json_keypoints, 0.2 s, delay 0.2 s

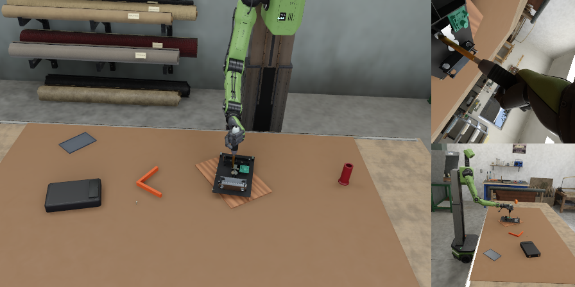R 682 -313 971, 75 -66 -8, 66 75 -3, 0, tips 35 64 103, 20 38 68, 6 37 67, -9 34 61. Base. Camera 1977 -478 1953, -80 8 -60, 6 100 4
{"arm": {"points": [591.6, -233.9, 980.0, 675.0, -320.3, 971.2, 688.2, -305.2, 970.5], "thumb": [34.7, 63.7, 102.7], "index": [20.1, 37.7, 67.6], "middle": [6.1, 37.0, 67.1], "ring": [-9.2, 34.3, 60.5]}, "base": [0.0, 0.0, 0.000]}

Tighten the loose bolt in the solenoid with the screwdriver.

{"arm": {"points": [591.6, -234.3, 979.3, 674.9, -320.8, 969.9, 688.1, -305.7, 969.2], "thumb": [34.1, 64.7, 102.4], "index": [20.6, 44.8, 57.7], "middle": [5.6, 46.1, 58.6], "ring": [-10.1, 44.3, 53.6]}}
